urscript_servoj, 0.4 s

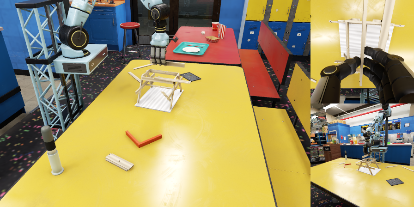R joints -50 26 -57 125 36 46 71, 567 29 246, 1 5 -100, -21 -98 -5, 1, tips 0 -15 175, 30 10 178, 0 10 178, -30 10 178. Torso joints 505. Base. Camera 730 -1325 729, -13 86 -49, 99 14 -1
servoj([-0.8692, 0.4590, -0.9993, 2.1762, 0.6214, 0.7985, 1.2456])
rq_move(253)
set_thumb([0.000, -0.015, 0.175])
set_index([0.030, 0.010, 0.178])
set_middle([0.000, 0.010, 0.178])
set_ring([-0.030, 0.010, 0.178])
set_torso([0.505])
set_base([0.000, 0.000, 0.0000])

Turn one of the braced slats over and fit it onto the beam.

servoj([-0.5896, 0.4057, -0.8563, 2.2140, 0.8387, 0.8545, 0.9286])
rq_move(255)
set_thumb([0.000, -0.008, 0.173])
set_index([0.030, 0.007, 0.176])
set_middle([0.000, 0.006, 0.176])
set_ring([-0.030, 0.007, 0.177])
set_base([0.000, 0.000, -0.0001])
